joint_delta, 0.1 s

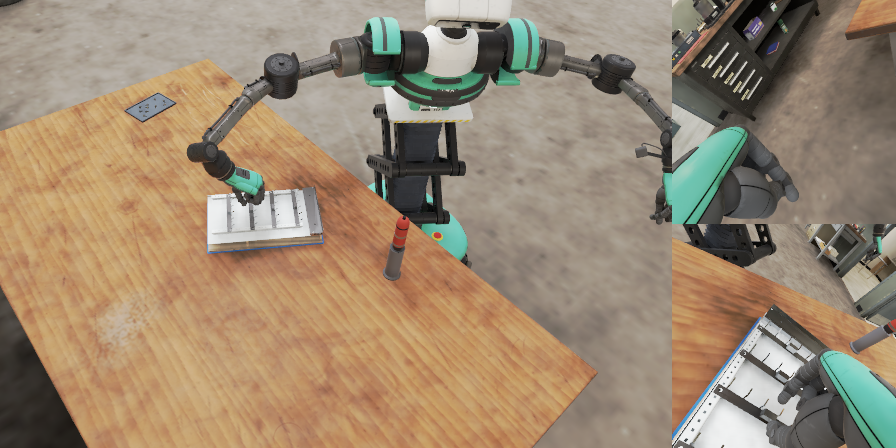R joints 98 75 -98 43 129 -102 -124, 413 -592 76, 0 0 -100, -4 100 0, 10, tips 15 29 124, 15 64 125, 7 44 72, -10 41 64, -21 38 59. L joints 70 79 -54 84 82 -56 4, 581 500 124, 1 0 -100, -100 0 -1, 0, tips 10 -56 118, 20 -37 118, 6 -45 63, -10 -43 56, -21 -42 51. Torso joints 178. Base. Camera 1447 -525 1115, -67 11 -74, 10 99 6

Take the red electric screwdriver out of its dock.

R516508509512487486516499t500500500i500499500m500500502r500500501l500500500 Lt507489495i501508495m500501501l500501500
